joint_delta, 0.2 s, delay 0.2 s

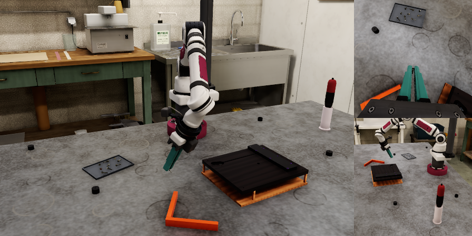R joints 20 54 76 -45 82 -61, 369 -227 70, -39 -23 -89, -48 88 -1, 6. Camera 1182 -538 537, -87 36 -34, 38 92 0

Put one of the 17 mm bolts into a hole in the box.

R318500544376527474494
